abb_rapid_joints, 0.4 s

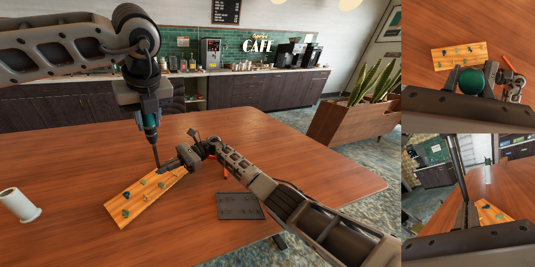R joints 50 9 -38 55 -63 86 -85, 485 49 121, -34 94 -10, 94 34 0, 3. L joints 113 19 -87 91 -91 100 -89, 486 60 289, 37 13 -92, 35 -94 1, 33. Torso joints 319. Base. Head -10 31. Camera 129 -16 457, 85 -15 -51, -18 -98 0
T_ROB_R: MoveAbsJ [50.1,8.7,-37.9,55.2,-62.9,86.0,-84.5], vmax, fine, tool0;
T_ROB_R: g_MoveTo 2.8;
T_ROB_L: MoveAbsJ [112.8,19.0,-87.0,91.1,-91.3,100.4,-89.4], vmax, fine, tool0;
T_ROB_L: g_MoveTo 32.7;
Set_torso [319.2];
Set_base [0.0,0.0,0.0];
Set_head [-10.4,30.5];

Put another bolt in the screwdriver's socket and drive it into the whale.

T_ROB_R: MoveAbsJ [50.1,8.7,-37.8,55.2,-62.6,86.0,-84.6], vmax, fine, tool0;
T_ROB_R: g_MoveTo 4.9;
T_ROB_L: MoveAbsJ [112.5,19.1,-87.2,91.2,-91.3,100.3,-89.4], vmax, fine, tool0;
T_ROB_L: g_MoveTo 22.5;
Set_base [0.1,0.1,0.0];
